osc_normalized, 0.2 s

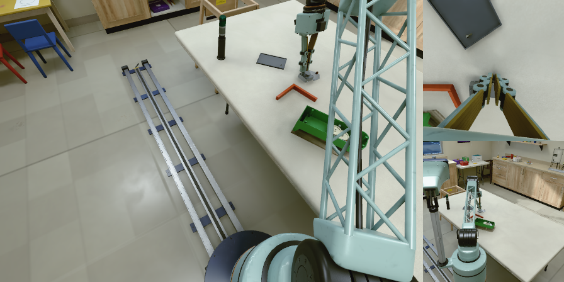R 939 -224 28, -31 -14 -94, 53 -85 -5, 6. Base. Head 2 57. Camera 50 213 664, 55 2 -84, 4 -100 0

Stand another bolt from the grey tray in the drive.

[0.000, 0.000, 0.000, 0.000, 0.000, 0.000, 0.76, 0.000, 0.000, 0.000, 0.000, 0.000]
